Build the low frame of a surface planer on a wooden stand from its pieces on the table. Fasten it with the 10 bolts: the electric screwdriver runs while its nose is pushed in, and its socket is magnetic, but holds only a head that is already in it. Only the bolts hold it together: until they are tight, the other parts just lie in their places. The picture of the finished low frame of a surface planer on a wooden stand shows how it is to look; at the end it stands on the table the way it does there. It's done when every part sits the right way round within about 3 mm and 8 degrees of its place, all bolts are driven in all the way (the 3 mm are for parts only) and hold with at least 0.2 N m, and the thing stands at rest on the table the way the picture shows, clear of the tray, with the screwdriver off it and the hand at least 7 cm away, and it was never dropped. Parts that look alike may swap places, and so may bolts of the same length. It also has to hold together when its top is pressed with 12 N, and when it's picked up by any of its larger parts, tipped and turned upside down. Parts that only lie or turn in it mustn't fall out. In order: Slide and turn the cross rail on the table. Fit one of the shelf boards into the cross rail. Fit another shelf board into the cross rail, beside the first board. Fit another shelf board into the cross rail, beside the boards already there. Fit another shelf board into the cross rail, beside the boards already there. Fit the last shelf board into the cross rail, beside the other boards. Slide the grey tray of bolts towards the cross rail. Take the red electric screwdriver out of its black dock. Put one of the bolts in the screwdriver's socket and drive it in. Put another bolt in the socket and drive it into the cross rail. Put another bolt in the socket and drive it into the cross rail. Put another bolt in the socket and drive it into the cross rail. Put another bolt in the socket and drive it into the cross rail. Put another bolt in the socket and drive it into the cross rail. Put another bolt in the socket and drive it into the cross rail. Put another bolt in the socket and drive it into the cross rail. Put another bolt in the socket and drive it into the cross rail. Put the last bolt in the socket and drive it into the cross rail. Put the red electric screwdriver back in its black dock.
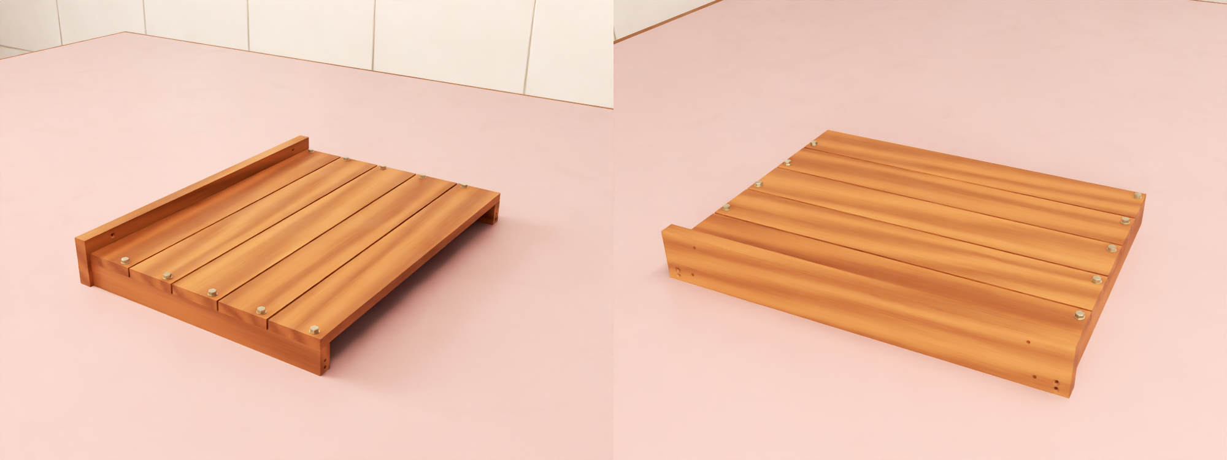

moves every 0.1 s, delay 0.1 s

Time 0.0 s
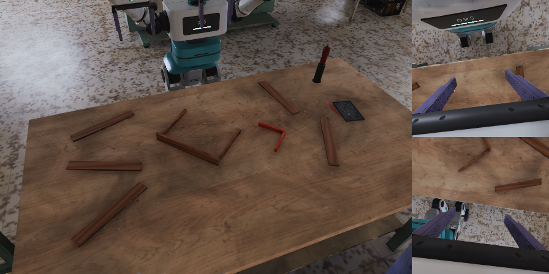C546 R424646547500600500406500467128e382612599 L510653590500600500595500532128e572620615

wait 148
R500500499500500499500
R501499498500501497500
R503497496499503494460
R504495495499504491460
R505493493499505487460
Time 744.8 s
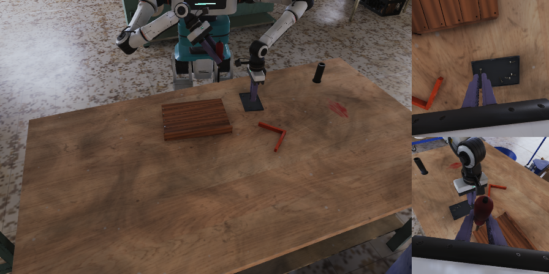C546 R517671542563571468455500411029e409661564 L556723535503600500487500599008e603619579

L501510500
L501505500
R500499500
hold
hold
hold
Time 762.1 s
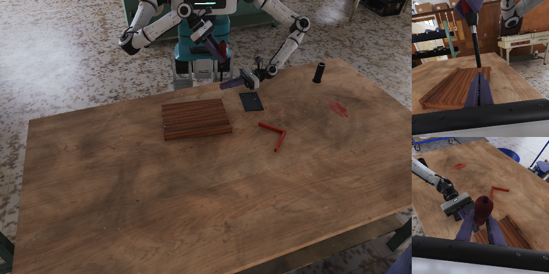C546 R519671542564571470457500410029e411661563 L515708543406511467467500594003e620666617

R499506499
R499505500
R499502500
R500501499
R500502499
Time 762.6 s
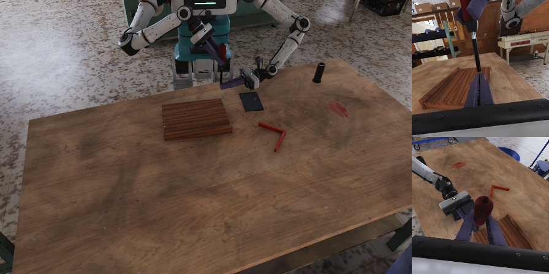C546 R519674542564571470457500410029e410663564 L515708543406511467467500594003e620666617

R500502500
R499502500
R499502500 L499499500499501501500
R499503500
R500504500
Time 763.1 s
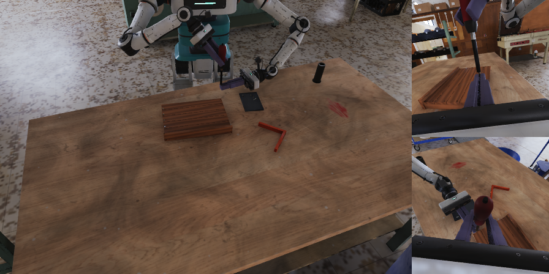C546 R519675541564570469457500410029e409663565 L515708543406511467467500595003e620666617

R500504500
R501504500
R500504499
R500504500
R500505500
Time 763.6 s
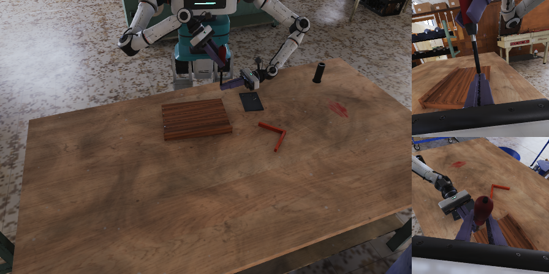C546 R519676541564571470457500410029e409664565 L515709543406511467467500594003e620666617

hold
R501504501
R500504501
hold
L500497500
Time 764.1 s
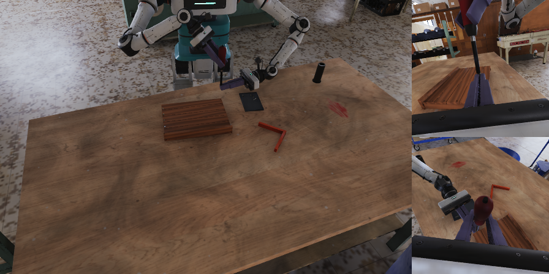C546 R519676541564570469457500410029e409664565 L515709543406511468467500595002e620666617

hold
hold
R500501501
R501499501
R501499500
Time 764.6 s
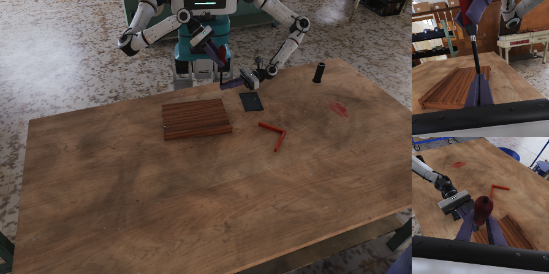C546 R518676541564570469457500410029e409664565 L515708543406511468467500595002e620666617

R501500500
hold
hold
hold
hold
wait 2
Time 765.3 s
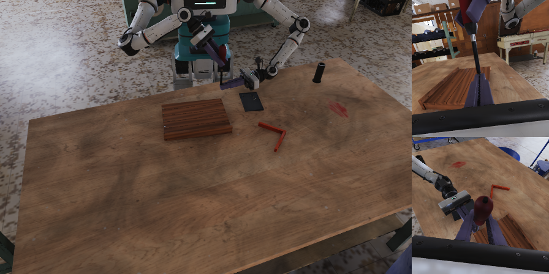C546 R519675541564571469457500410029e410663565 L515708543406510468467500595002e620666617

hold
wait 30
R500500500
R500499500
R501497500
R501494500
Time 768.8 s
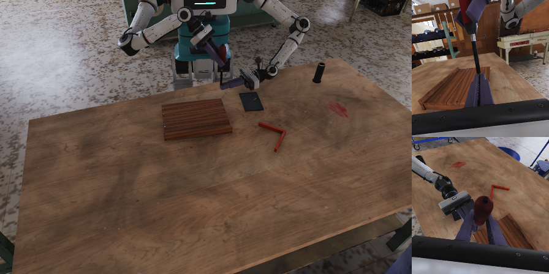C546 R519675541564571469457500410029e410663565 L515708543406510468467500595002e620666617

R500492501
R500491501
R500492501
R500494500
hold
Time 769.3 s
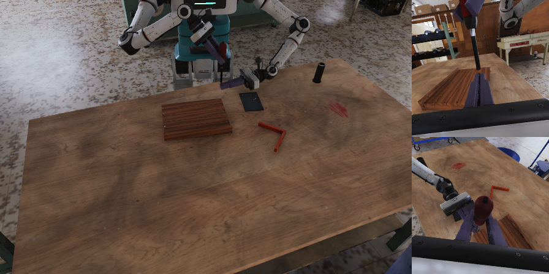C546 R519672542564571470457500410029e410661563 L515708543406510468468500595002e620666617

R500498500
hold
hold
hold
hold
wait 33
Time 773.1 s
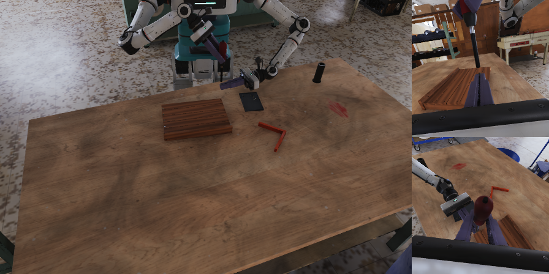C546 R519671542564571470457500410029e411661563 L515708543406510468467500595002e620666617

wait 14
R500500500
R500502500
R500504500
R499505500
R498505500
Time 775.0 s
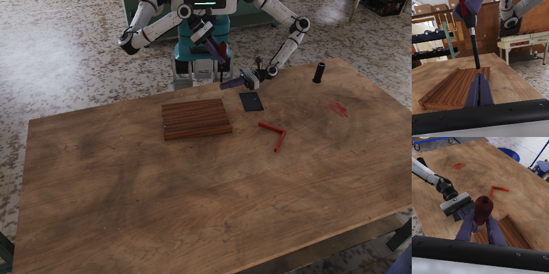C546 R519672542564571470457500410029e410661563 L515708543406510468467500595002e620666617

R499504501
R499503501
hold
R499502500
R500503500
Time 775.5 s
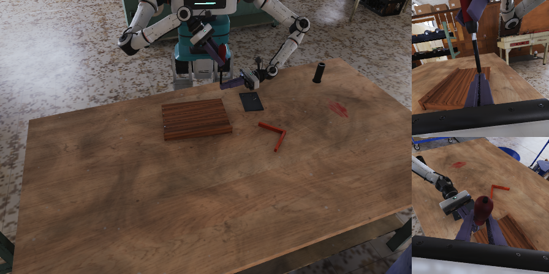C546 R518674542564571470457500410029e409663564 L515708543406510468467500595002e620666617

R500502500
hold
R499501500
hold
R499502500
